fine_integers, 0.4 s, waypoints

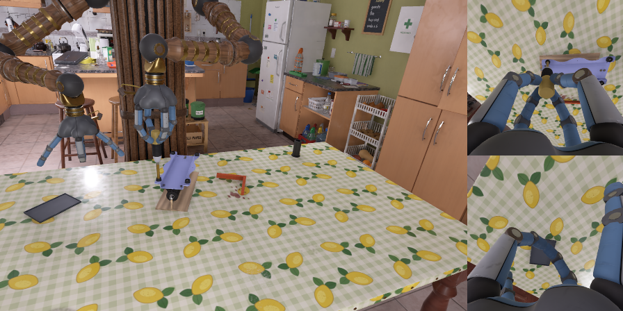R 465 -349 888, 0 0 -100, 100 5 0, 0, tips 0 -7 162, 135 0 166, 0 7 162, -136 0 166. L 652 -100 1029, 1 -2 -100, -95 -30 -1, 24, tips 0 27 177, 21 -1 178, 0 -16 177, -20 -1 178. Base. Camera 1577 -232 1394, -83 37 -42, 38 92 6
46521,-34893,88825,21671,22741,15,0,0,-733,16206,13496,1,16626,-30,692,16216,-13576,5,16575,65175,-10046,102884,25270,-18538,362,2372,0,2696,17718,2141,-74,17757,15,-1637,17685,-1965,-77,17752,0,0,0

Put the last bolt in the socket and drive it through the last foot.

46536,-34898,88812,21675,22741,11,0,0,-606,16145,13492,1,16630,-40,576,16178,-13635,5,16533,65186,-10063,102583,25268,-18545,364,859,-300,-804,15318,-1451,1046,15162,-57,667,16193,1737,926,15055,2,-5,4
